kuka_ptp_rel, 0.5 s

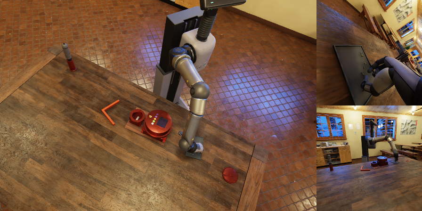R joints 108 13 -21 81 -106 58 34, 492 -249 12, 1 3 -100, 38 92 4, 4, tips 15 27 91, 15 51 92, 6 36 62, -8 34 56. Torso joints 750. Base. Camera 652 -750 1168, -39 35 -85, 53 84 10

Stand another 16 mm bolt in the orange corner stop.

PTP_REL {A1 -1.52, A2 0.26, A3 0.51, A4 -1.01, A5 0.50, A6 -0.32, A7 -0.46}
GRIP(4.3)
